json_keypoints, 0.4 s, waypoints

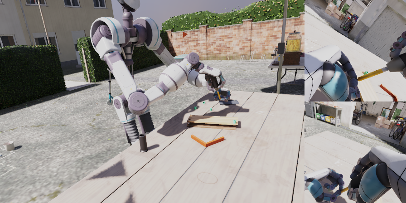R 550 211 995, 1 36 -93, 98 18 8, 25, tips 24 36 153, 34 79 153, 9 82 153. L 565 256 874, 11 -92 -37, -99 -13 2, 0, tips 24 -50 133, 28 -66 135, 9 -55 82. Base. Camera 1056 -1065 1352, -61 73 -31, 78 61 -11
{"right": {"points": [548.9, 168.4, 1107.2, 528.2, 207.4, 993.4, 572.0, 215.3, 996.9], "thumb": [23.6, 35.8, 152.8], "index": [33.6, 79.2, 153.4], "middle": [9.2, 82.4, 153.0]}, "left": {"points": [551.7, 366.4, 917.7, 555.3, 254.2, 874.0, 575.2, 256.8, 873.7], "thumb": [24.3, -50.5, 133.1], "index": [28.1, -66.5, 135.2], "middle": [9.0, -54.8, 81.7]}, "base": [0.0, 0.0, 0.000]}

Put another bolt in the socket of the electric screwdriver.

{"right": {"points": [550.4, 171.8, 1099.5, 536.9, 212.1, 986.3, 566.3, 217.5, 988.7], "thumb": [24.7, 61.9, 143.7], "index": [32.3, 69.0, 150.2], "middle": [8.3, 68.6, 148.2]}, "left": {"points": [551.8, 365.7, 919.1, 554.5, 253.7, 874.8, 575.6, 256.4, 874.5], "thumb": [25.4, -53.1, 131.9], "index": [27.7, -64.0, 133.9], "middle": [9.0, -54.8, 81.6]}, "base": [-0.1, 0.4, 0.000]}
